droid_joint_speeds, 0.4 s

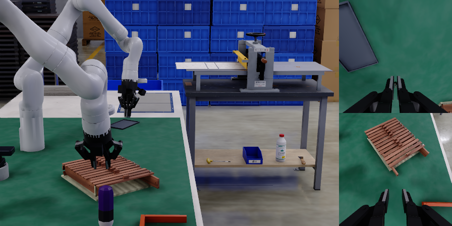R joints -61 38 -59 112 3 50 95, 416 -317 171, 0 50 -87, 100 0 0, 28. L joints -42 42 -4 89 -7 62 0, 438 578 94, -7 -26 -96, 69 -71 15, 6. Camera 585 -1731 669, 2 97 -24, 100 -2 0

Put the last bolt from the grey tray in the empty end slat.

[0.00, 0.00, 0.00, 0.00, 0.00, 0.00, 0.00, 0.67, -0.08, 0.07, -0.51, 0.07, -0.03, 0.21, 0.76, 0.94]
